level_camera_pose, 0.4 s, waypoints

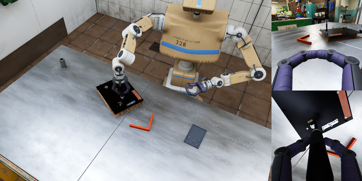R -92 1100 954, 3 100 1, 100 -4 5, 22, tips 0 -19 145, 0 20 146. L 337 1164 1016, -95 3 -33, -33 0 95, 0, tips 0 6 130, 0 -4 130. Base. Camera 1270, 0 75 66, 100 0 0
R477775488503600501600496505022t500500500i500500500 L584791504405503467467500595000t500500500i500500500 B500500500

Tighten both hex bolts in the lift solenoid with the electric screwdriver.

R478773488500600503600499506008t500529485i500459476 L584791504405503468468500595000t500495497i500507496
